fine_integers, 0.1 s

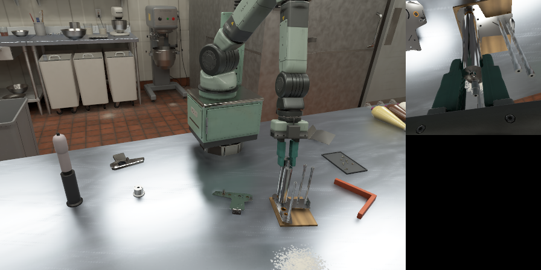R 417 15 154, 25 -9 -96, 32 95 -1, 24. Camera 975 -466 579, -84 32 -44, 35 94 1
41748,1507,15424,4713,28333,-739,2370

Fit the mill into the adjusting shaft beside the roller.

41609,1356,15426,4730,28386,-698,1392
